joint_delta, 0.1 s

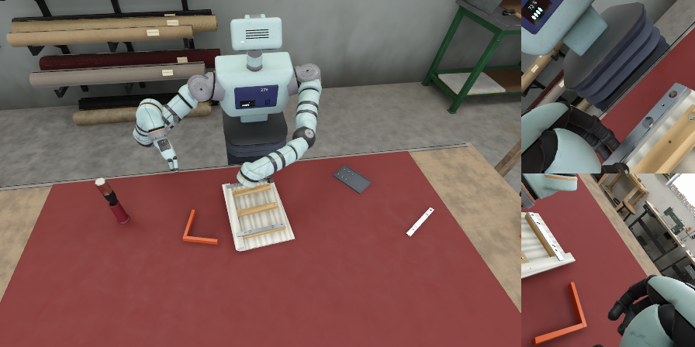R joints 39 57 18 121 120 -135 64, 471 -346 239, 0 1 -100, 94 34 1, 18, tips 13 18 91, 14 61 92, 5 37 62. L joints 86 6 -55 54 155 -142 -53, 440 -80 77, -6 0 -100, 100 8 -6, 11, tips 14 -30 103, 19 -54 105, 6 -53 104. Torso joints 173. Base. Camera 1189 -144 981, -66 10 -75, 14 99 1

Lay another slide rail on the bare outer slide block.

R498499504500501500497499t500500500i500500500m500500500 L501498500498500500501489t501484493i499510497m499507498 B500500500
